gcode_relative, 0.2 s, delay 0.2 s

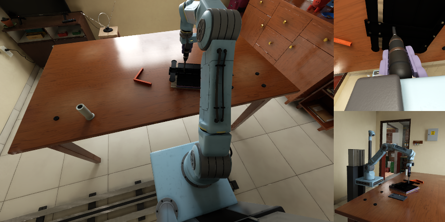R 664 -99 190, 1 0 -100, 0 -100 0, 33. Base. Camera 7 168 624, 52 -13 -84, -24 -97 0

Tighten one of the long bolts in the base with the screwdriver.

G91 G1 X0.0 Y0.3 Z-0.5 A0.0 B0.0 C0.0 S0.0
